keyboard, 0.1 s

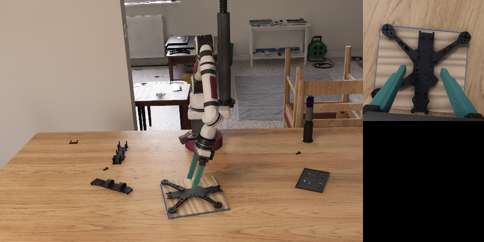R -6 768 1288, -33 94 -6, -17 1 99, 68. Camera 830, -2 38 92, 100 6 0

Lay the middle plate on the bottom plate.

> a1 r4
